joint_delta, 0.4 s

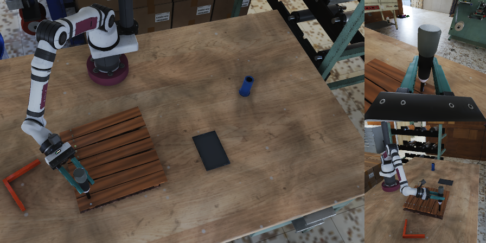R joints 40 54 90 78 74 16, 554 -181 163, 85 44 -29, 45 -89 0, 29. Camera 1003 -117 1210, -47 24 -85, 32 94 8

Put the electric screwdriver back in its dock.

R500502501502498495471
